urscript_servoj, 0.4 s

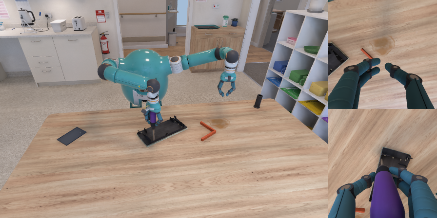R joints 132 32 -92 66 113 -86 -165, 564 20 917, -4 -1 -100, -71 -70 3, 24, tips 0 -20 144, 12 22 145, -12 20 146. L joints 101 108 -59 96 -73 102 92, 439 481 1002, 0 1 -100, 27 96 1, 10, tips 0 14 146, 12 -12 146, -12 -13 147. Torso joints 375. Base. Camera 1442 -44 1586, -83 12 -55, 14 99 0
servoj([2.3062, 0.5568, -1.6123, 1.1470, 1.9755, -1.5040, -2.8817]) # right
rq_move(207) # right
set_thumb([0.000, -0.020, 0.144]) # right
set_index([0.012, 0.022, 0.145]) # right
set_middle([-0.012, 0.020, 0.146]) # right
servoj([1.7659, 1.8907, -1.0242, 1.6832, -1.2694, 1.7824, 1.6000]) # left
rq_move(235) # left
set_thumb([0.000, 0.014, 0.146]) # left
set_index([0.012, -0.012, 0.146]) # left
set_middle([-0.012, -0.013, 0.147]) # left
set_torso([0.375])
set_base([0.000, 0.000, 0.0000])

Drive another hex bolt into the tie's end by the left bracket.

servoj([2.3088, 0.5595, -1.6087, 1.1473, 1.9768, -1.5107, -2.8823]) # right
rq_move(236) # right
set_thumb([0.000, 0.006, 0.132]) # right
set_index([0.012, -0.003, 0.135]) # right
set_middle([-0.012, 0.000, 0.138]) # right
servoj([1.7659, 1.8916, -1.0243, 1.6838, -1.2690, 1.7820, 1.5997]) # left
rq_move(236) # left
set_thumb([0.000, 0.014, 0.145]) # left
set_index([0.012, -0.013, 0.146]) # left
set_middle([-0.012, -0.012, 0.147]) # left
